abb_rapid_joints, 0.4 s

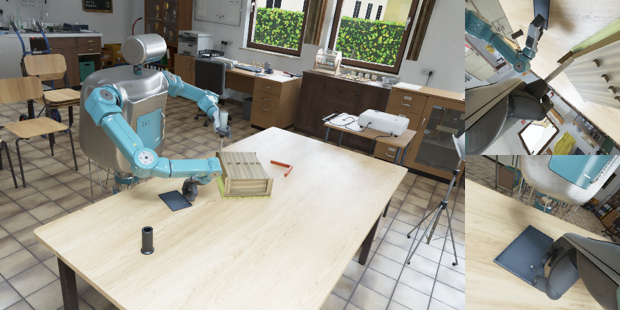R joints 59 16 -66 68 83 -103 -93, 408 -116 18, -8 -24 -97, -83 56 -6, 2, tips 17 34 107, 18 60 108, 6 43 74. L joints 56 57 -59 140 20 -56 -37, 504 155 272, 95 15 -28, -7 96 27, 0, tips 36 -63 103, 20 -35 72, 6 -35 70. Torso joints 288. Base. Camera 1003 -1303 841, -30 87 -40, 93 36 10
T_ROB_R: MoveAbsJ [59.5,15.8,-66.3,67.7,83.0,-102.9,-93.0], vmax, fine, tool0;
T_ROB_R: g_MoveTo 2.5;
T_ROB_R: Set_thumb [17.5,34.1,106.7];
T_ROB_R: Set_index [18.3,59.9,107.9];
T_ROB_R: Set_middle [6.3,43.3,74.1];
T_ROB_L: MoveAbsJ [56.1,56.9,-58.5,140.1,19.9,-56.4,-37.3], vmax, fine, tool0;
T_ROB_L: g_MoveTo 0.0;
T_ROB_L: Set_thumb [36.0,-62.8,103.2];
T_ROB_L: Set_index [19.6,-34.6,71.8];
T_ROB_L: Set_middle [5.6,-34.9,70.2];
Set_torso [288.5];
Set_base [0.0,0.0,0.0];

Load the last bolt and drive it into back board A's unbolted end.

T_ROB_R: MoveAbsJ [59.4,15.9,-66.3,67.8,83.0,-102.9,-93.0], vmax, fine, tool0;
T_ROB_R: g_MoveTo 2.6;
T_ROB_R: Set_thumb [17.5,34.0,106.7];
T_ROB_R: Set_index [18.3,59.7,107.8];
T_ROB_R: Set_middle [6.3,43.4,74.2];
T_ROB_L: MoveAbsJ [61.5,36.8,-63.0,137.1,16.5,-71.1,-37.9], vmax, fine, tool0;
T_ROB_L: Set_thumb [33.7,-65.8,101.6];
T_ROB_L: Set_index [21.3,-44.4,56.5];
T_ROB_L: Set_middle [6.4,-43.0,54.4];
Set_base [0.0,-0.1,0.0];
